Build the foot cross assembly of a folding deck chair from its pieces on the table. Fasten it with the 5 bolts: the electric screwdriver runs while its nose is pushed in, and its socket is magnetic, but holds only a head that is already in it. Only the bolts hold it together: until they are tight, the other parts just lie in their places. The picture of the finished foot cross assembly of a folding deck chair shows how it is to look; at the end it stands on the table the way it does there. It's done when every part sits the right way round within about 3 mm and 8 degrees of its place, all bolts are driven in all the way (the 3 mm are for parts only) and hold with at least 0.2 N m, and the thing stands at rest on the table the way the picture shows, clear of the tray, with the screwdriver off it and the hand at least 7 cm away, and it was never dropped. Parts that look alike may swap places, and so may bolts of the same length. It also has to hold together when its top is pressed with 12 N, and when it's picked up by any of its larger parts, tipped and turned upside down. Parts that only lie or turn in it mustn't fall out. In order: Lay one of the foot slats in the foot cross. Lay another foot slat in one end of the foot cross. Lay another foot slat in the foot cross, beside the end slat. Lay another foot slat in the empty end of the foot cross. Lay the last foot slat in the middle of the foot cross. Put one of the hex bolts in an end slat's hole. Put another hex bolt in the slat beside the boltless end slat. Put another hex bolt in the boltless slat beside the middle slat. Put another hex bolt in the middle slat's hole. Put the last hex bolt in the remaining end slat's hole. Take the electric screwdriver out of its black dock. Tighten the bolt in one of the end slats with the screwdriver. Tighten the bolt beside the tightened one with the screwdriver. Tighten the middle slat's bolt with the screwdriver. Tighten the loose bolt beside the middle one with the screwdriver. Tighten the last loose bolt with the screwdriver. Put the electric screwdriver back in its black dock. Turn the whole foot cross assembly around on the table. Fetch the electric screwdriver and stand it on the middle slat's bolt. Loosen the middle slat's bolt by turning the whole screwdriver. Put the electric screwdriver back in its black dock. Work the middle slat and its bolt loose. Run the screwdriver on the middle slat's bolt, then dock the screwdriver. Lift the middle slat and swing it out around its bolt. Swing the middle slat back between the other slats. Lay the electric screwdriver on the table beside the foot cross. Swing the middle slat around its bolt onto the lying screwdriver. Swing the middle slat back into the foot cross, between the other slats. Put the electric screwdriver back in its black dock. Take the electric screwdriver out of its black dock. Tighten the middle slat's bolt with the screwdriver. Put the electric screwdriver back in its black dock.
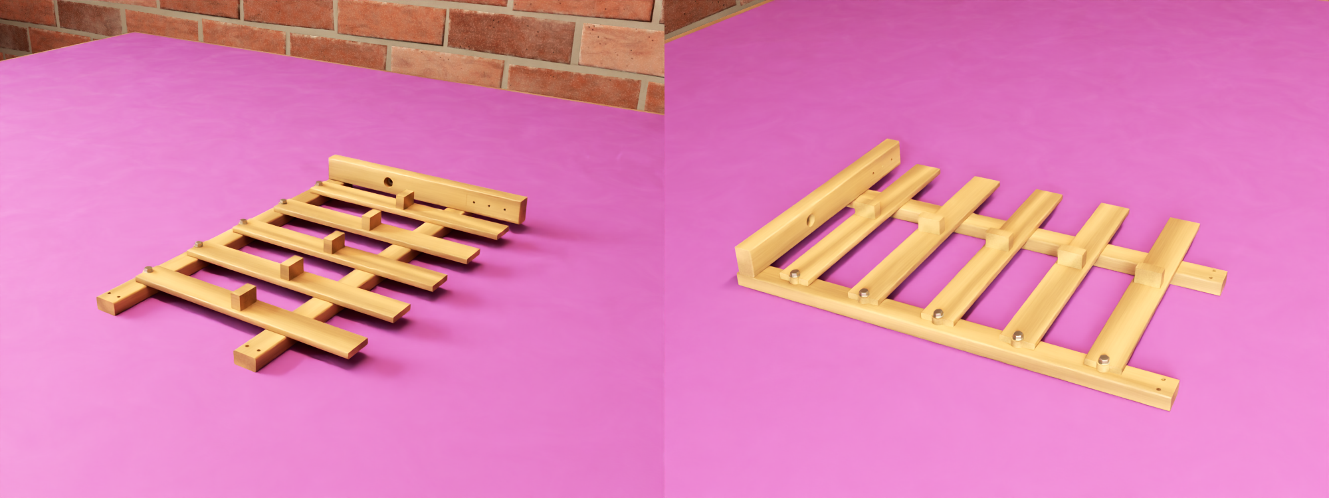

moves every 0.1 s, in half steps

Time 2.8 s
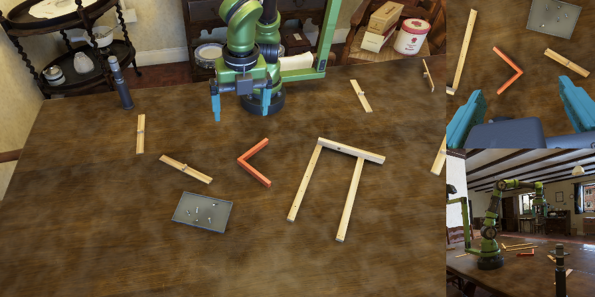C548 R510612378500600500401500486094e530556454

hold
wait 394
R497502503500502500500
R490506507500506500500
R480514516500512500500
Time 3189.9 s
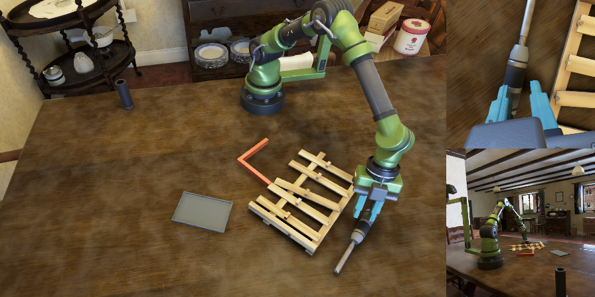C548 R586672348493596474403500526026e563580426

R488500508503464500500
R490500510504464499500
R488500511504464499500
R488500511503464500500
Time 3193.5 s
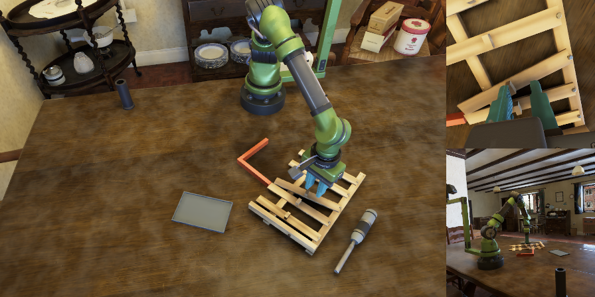C548 R560672368502600502568500427026e526574425

R487498507499466501500
R487498507499468501500
R490502507499474501500
R494506505499482501500
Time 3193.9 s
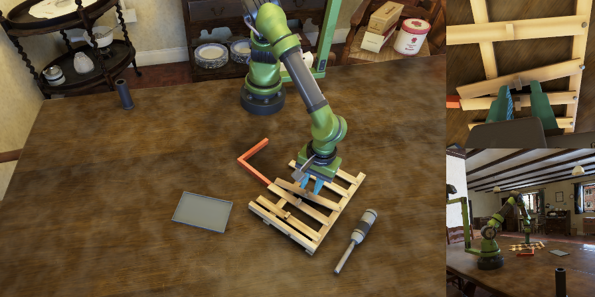C548 R558672369500600501584500445026e524573426

R496514504499492501500
R499518501500496500500
R500516500
R500510500
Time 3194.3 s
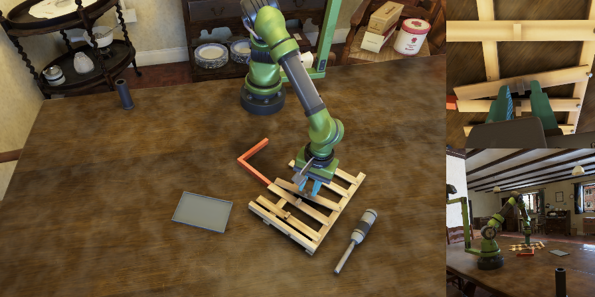C548 R557675369500600500586500449026e523574425

hold
hold
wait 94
R500502500
R500504500
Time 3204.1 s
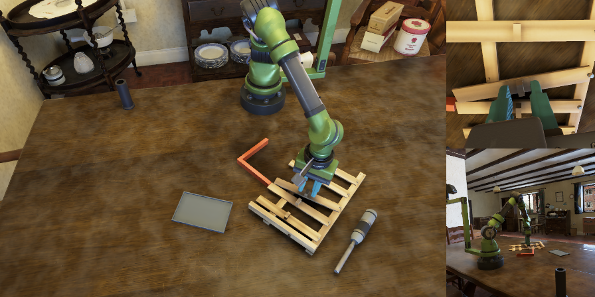C548 R557676370500600500586500449026e523575425

R499506501503500500500
R499510501
R500512500
R500510500
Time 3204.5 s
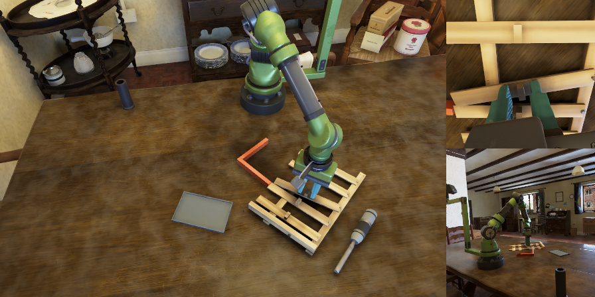C548 R557678370500600502586501449026e523576423

R499508499501500501500
R499506499
R500504500
hold
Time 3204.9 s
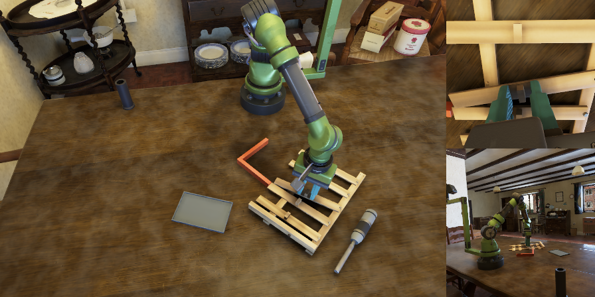C548 R557679370499600502586502449026e524577422

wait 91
R500500500500500500474
hold
hold
hold
hold
hold
hold
hold
hold
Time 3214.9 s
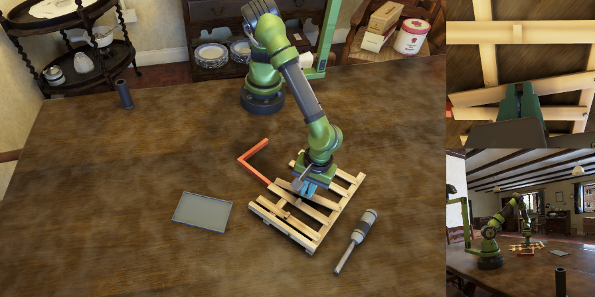C548 R557679370499600502586502449008e524577422

hold
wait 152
R500498500501500501500
R500496500501500504500
R500496500501500504500
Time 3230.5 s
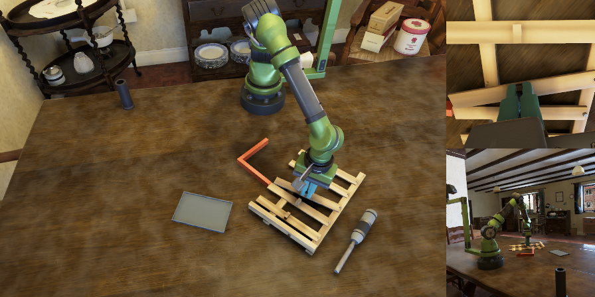C548 R557679370498600503586503449007e524577422

R501494501501502504500
R501492501501502507500
R504492504501508507500
R507494510503514506500
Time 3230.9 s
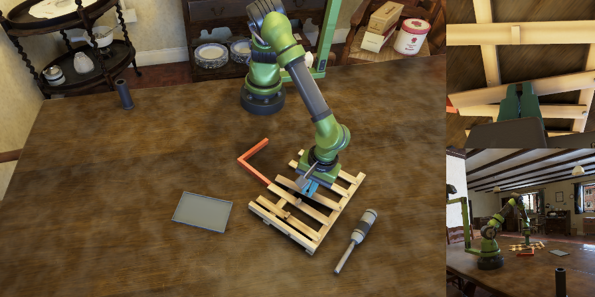C548 R557677370494600504584508447007e527576422

R508496512503518506500
R508496512501518504500
R510496510501518504500
R510496510503520506500
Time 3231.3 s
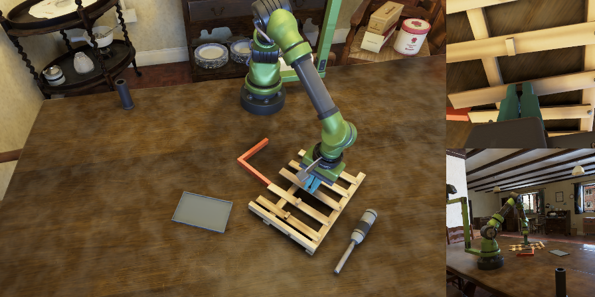C548 R559676373490599507576512436007e530575423

R511496512504520504500
R511496512503520503500
R512496510503518503500
R512494510503518506500
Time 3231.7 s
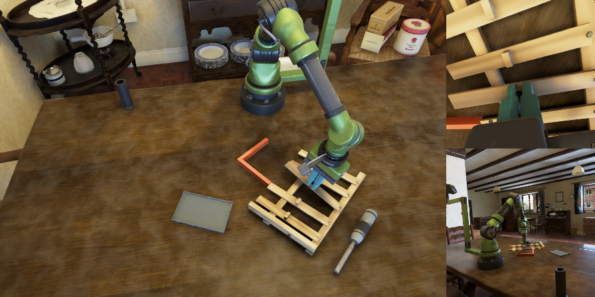C548 R562675375488599510565515425007e533575423

R514496509504518504500
R515496508503518503500
R515498508501520501500
R515500508500520500500
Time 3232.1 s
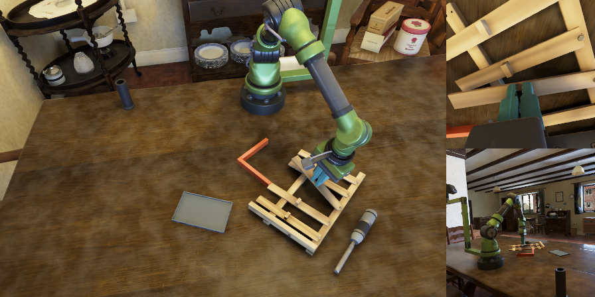C548 R565675377487598514552519417007e536575423

R515502508499520499500
R515500508499520499500
R515500508500520500500
R515500508501520499500
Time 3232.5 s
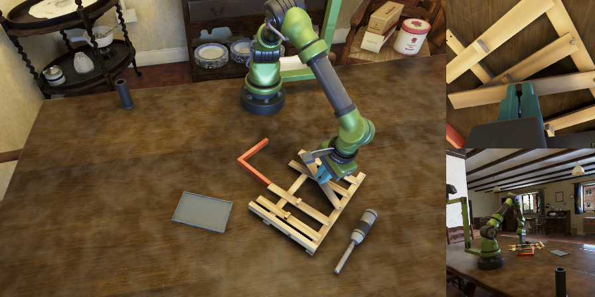C548 R568675378489598515540518410007e537575423

R515500505501520499500
R517500503500520500500
R515500505500520500500
R515500505499520499500
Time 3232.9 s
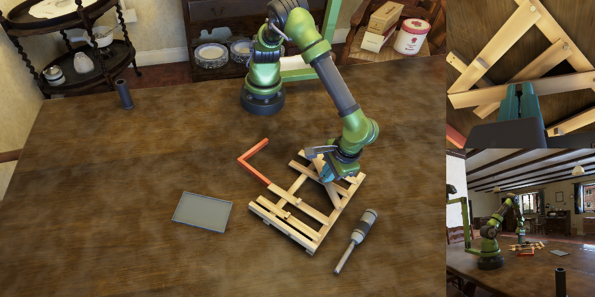C548 R572675380492598517524519405007e538575423

R515500505499520499500
R515500502500520500500
R515500502500522500500
R517500501500522500500
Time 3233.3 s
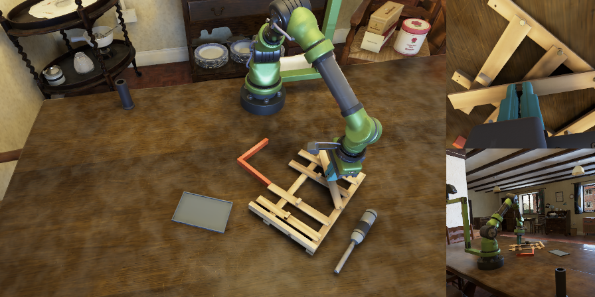C548 R575675380495598518508518402007e540575423

R516502499500520500500
R516502499500520500500
R516500499500520500500
R514500498500520500500
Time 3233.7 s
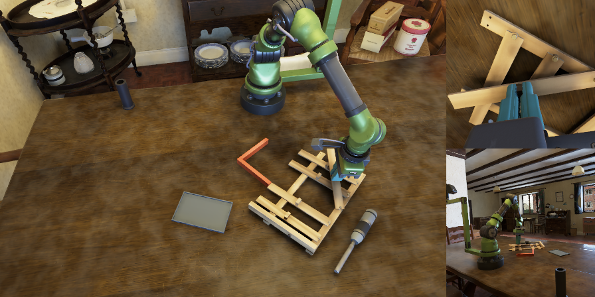C548 R578675380497598518494518402007e542576423

R516500496499522499500
R517502498497522500500
R517502498499520501500
R517500495499520501500
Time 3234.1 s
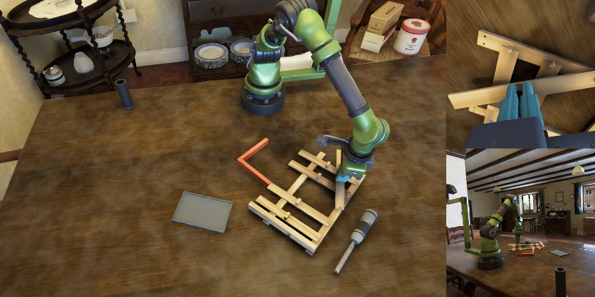C548 R582675380500599517476517404007e543576422

R517500495499520501500
R516502493499520501500
R516502493499520501500
R516502493499518501500
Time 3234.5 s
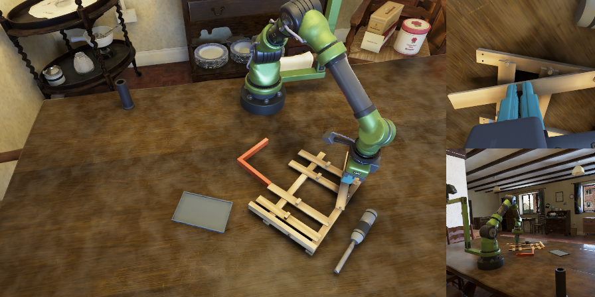C548 R586676378501599516461515409007e546577422

R514502492499518501500
R514502492500518503500
R514502492501518501500
R513500491501518501500
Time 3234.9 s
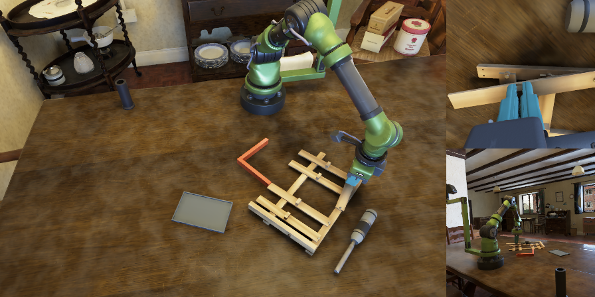C548 R589676377501599516448514416007e549578421

R513500491501518504500
R513502491501518504500e509514492
R513502491500518503500
R512500489500520503500
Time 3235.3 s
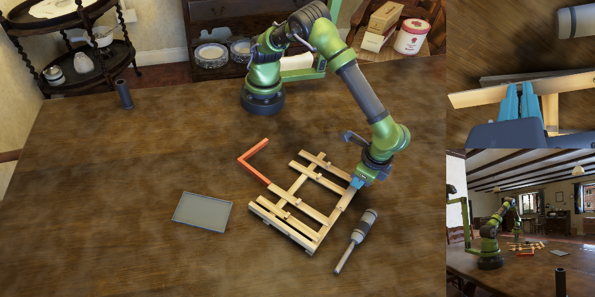C548 R592676375501599517436513425007e551581420

R512500489501520504500
R512502489501520504500
R510504488500520503500
R510504488500520503500
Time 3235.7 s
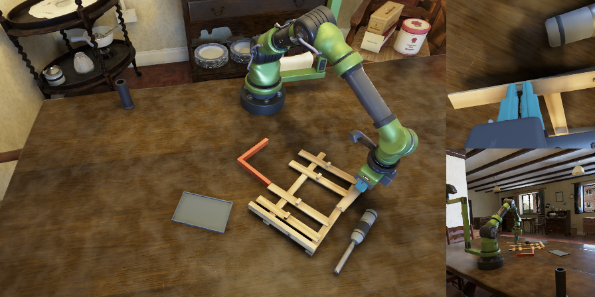C548 R594677372500599517424511436007e554584418

R509502489500518503500
R508502488500518503500
R508502488500518503500
R507502490500516503500
